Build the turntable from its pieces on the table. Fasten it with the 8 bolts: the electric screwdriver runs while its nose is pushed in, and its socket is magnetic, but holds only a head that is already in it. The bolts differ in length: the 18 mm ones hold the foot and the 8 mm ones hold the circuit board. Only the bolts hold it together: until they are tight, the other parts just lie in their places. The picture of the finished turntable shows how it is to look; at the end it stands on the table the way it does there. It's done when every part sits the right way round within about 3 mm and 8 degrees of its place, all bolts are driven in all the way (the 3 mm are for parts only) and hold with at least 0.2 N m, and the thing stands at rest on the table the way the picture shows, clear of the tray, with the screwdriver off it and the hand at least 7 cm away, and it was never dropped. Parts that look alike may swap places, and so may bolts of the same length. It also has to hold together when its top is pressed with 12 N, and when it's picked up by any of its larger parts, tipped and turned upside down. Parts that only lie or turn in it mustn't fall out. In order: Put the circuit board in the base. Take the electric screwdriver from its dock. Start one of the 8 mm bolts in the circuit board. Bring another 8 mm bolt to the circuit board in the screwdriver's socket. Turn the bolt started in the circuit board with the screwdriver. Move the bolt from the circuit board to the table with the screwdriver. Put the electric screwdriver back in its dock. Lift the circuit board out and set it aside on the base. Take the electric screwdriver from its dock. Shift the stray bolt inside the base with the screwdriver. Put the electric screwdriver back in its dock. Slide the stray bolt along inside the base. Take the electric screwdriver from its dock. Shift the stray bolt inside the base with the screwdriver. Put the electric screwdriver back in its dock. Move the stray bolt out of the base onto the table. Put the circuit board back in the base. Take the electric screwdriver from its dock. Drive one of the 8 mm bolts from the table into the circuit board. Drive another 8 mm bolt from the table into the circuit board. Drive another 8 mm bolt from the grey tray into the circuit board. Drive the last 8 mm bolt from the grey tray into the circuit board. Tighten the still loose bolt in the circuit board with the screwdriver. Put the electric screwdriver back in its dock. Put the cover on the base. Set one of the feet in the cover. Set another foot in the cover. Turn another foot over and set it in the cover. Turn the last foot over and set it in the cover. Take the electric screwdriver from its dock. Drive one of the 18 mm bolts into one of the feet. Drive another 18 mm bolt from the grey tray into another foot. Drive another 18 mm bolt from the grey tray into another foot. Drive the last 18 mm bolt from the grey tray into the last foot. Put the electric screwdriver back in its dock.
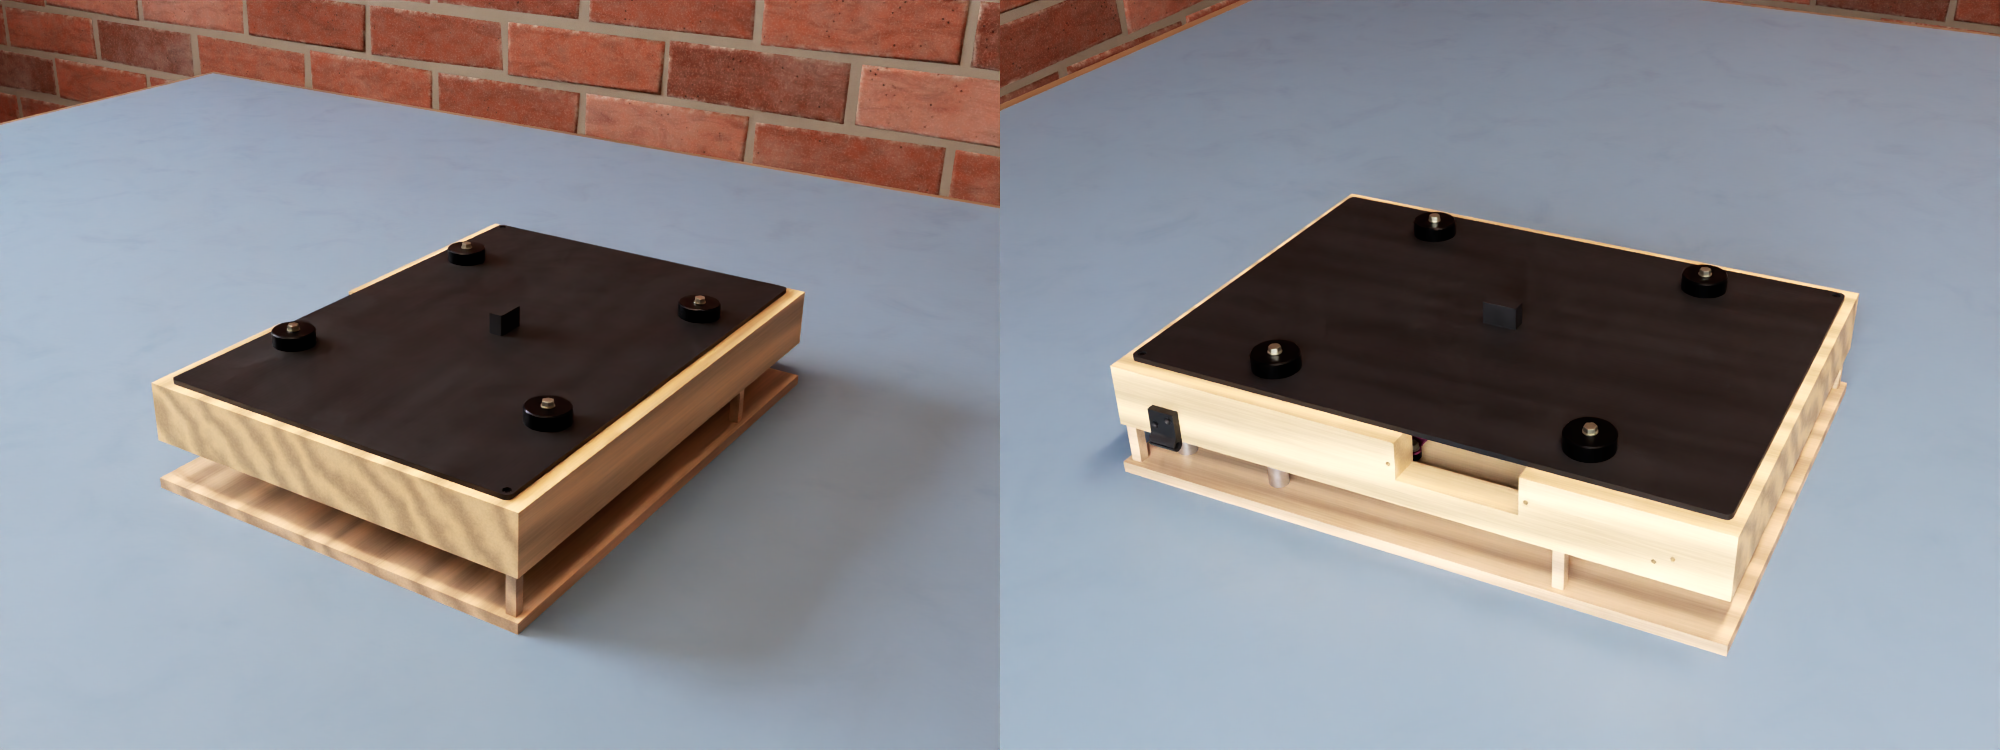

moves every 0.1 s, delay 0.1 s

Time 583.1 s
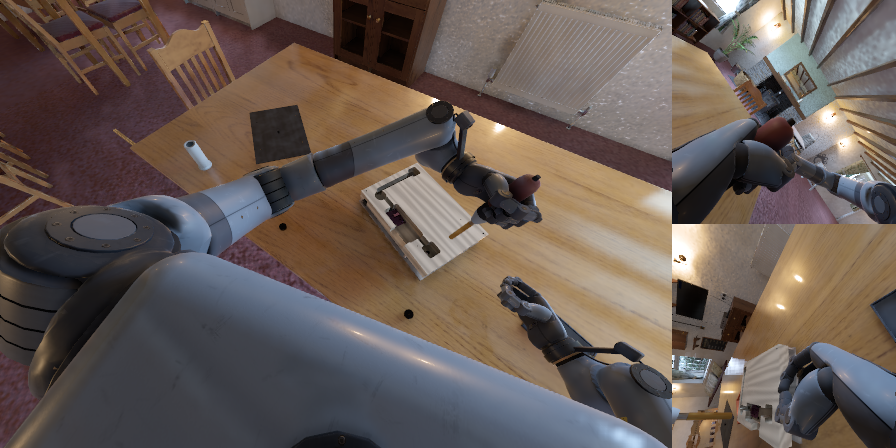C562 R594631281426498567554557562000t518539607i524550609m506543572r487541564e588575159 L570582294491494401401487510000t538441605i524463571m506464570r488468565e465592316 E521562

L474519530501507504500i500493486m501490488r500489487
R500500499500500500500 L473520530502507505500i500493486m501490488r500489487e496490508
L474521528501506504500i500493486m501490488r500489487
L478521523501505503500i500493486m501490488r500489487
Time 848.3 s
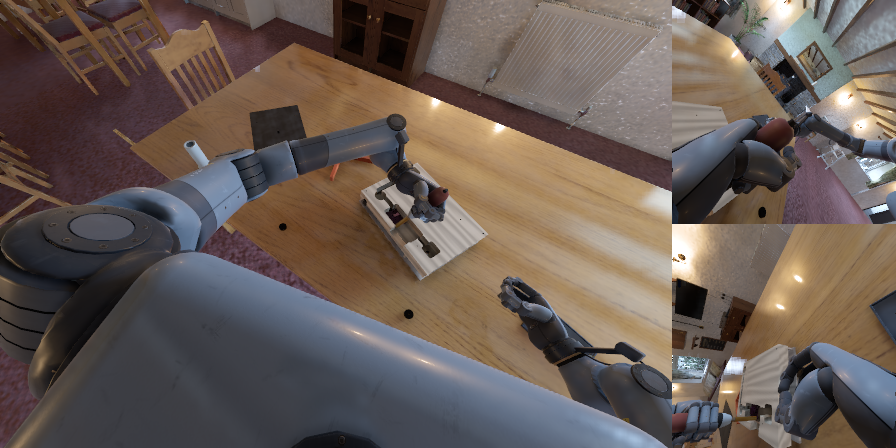C562 R594631281426498567554557562000t518539607i524550609m506543572r487541564e588575159 L551609308488507401403479511000t539441605i524463570m506464569r488468564e453587321 E521562

L498500502i499492488m502489490r501489488
L498500502i499492488m502489490r501489488
L497499501i499492487m502489490r501489488
L493497504499499496500i499492487m502489490r501489488
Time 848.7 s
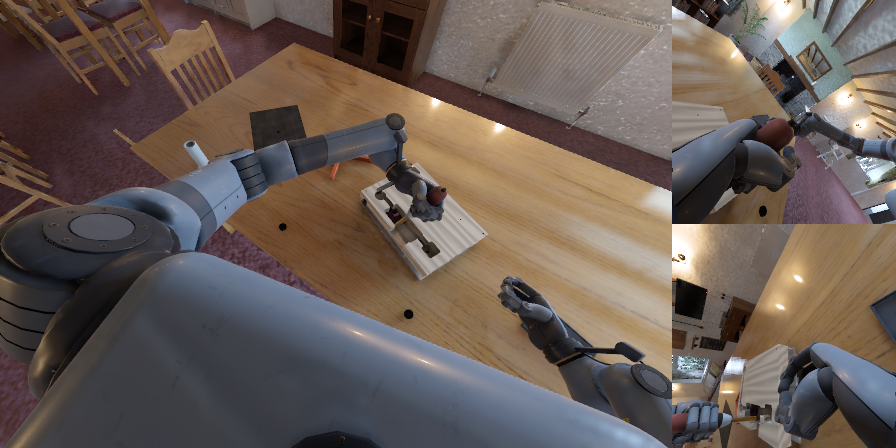C562 R594631281426498567554557562000t518539607i524550609m506543572r487541564e588575159 L550609308488507401403480511000t539441605i524463570m506464569r488468564e452587321 E521562

L488495507496499492500i499492487m502489490r501489488
L486496508495500491500i499492488m502489490r501489488
L486497508495500491500i499492488m502489490r501489488
L488498507495500492500i499492488m502489490r501489488
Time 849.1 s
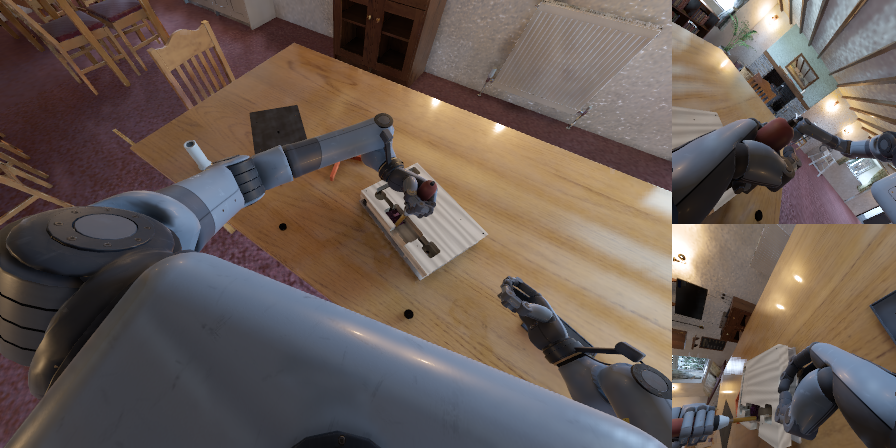C562 R594631281426498567554557562000t518539607i524550609m506543572r487541564e588575159 L544608312489501401401494511000t539441605i524463570m506464569r488468564e450590319 E521562

L491498506496500493500i499492487m502489490r501489488
L494499503498500496500i499492487m502489490r501489488
Li499492487m502489490r501489488
Li499492487m502489490r501489488
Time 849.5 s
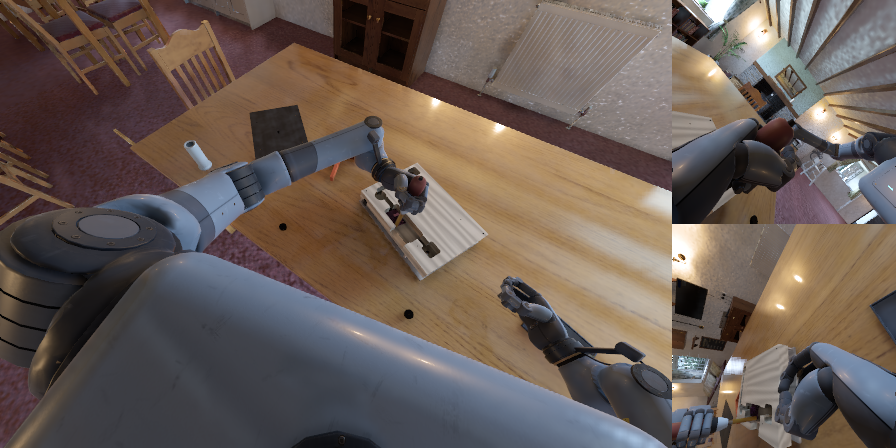C562 R594631281426498567554557562000t518539607i524550609m506543572r487541564e588575159 L542607313489498401401501511000t539441605i524463570m506464569r488468564e450592318 E521562

Li499492487m502489490r501489488
Li499492487m502489490r501489488
Li499492487m502489490r501489488
Li499492487m502489490r501489488
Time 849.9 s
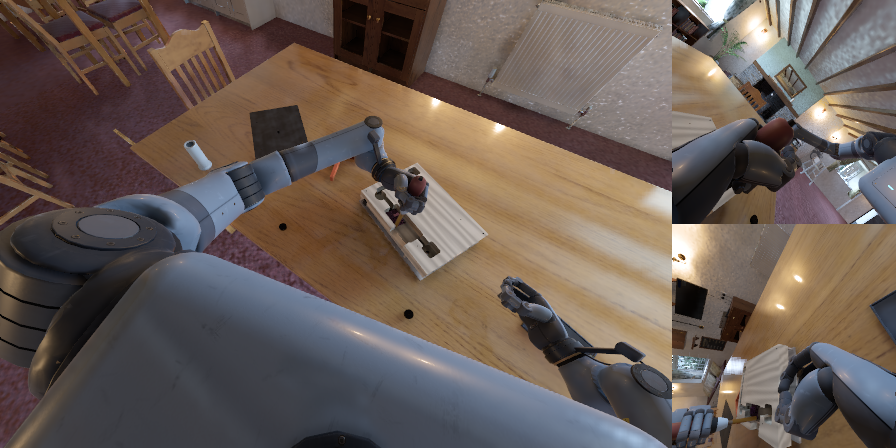C562 R594631281426498567554557562000t518539607i524550609m506543572r487541564e588575159 L542607313489498401401501511000t539441605i524463570m506464569r488468564e450592318 E521562

Li499492487m502489490r501489488
Li499492487m502489490r501489488
Li499492487m502489490r501489488
L502499500500495500500i499492487m502489490r501489488
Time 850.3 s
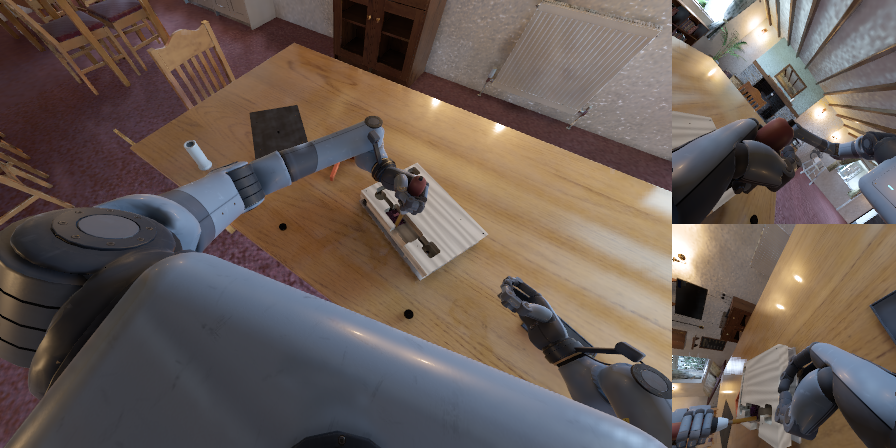C562 R594631281426498567554557562000t518539607i524550609m506543572r487541564e588575159 L542607313489498401401501511000t539441605i524463570m506464569r488468564e450592318 E521562

L505499500500488500500i499492487m502489490r501489488
L506499499500483500500i499492487m502489490r501489488e473505492
L506499499501481500500i499492487m502489490r501489488
L506499500501481500500i499492487m502489490r501489488
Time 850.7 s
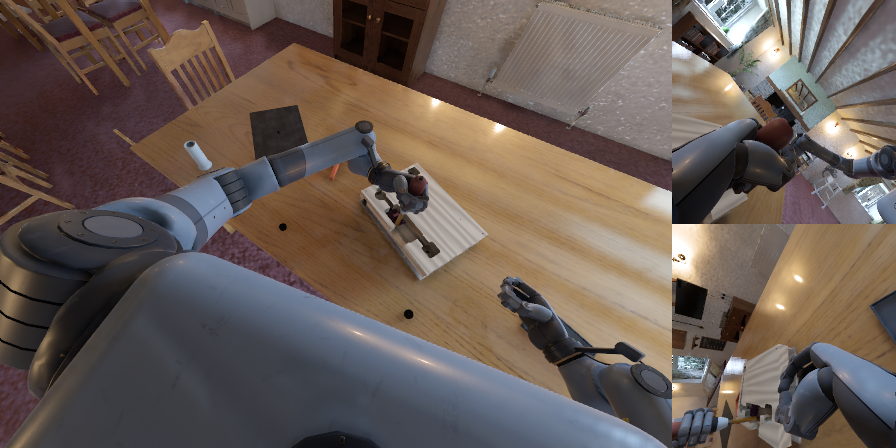C562 R594631281426498567554557562000t518539607i524550609m506543572r487541564e588575159 L545607313511498401401501489000t539441605i524463570m506464569r488468564e440594314 E521562

L506499500500481500500i499492487m502489490r501489488
L506499500500481500500i499492487m502489490r501489488
L506499501501481500500i499492487m502489490r501489488e476504488
L506499502501481500500i499492487m502490490r501489488
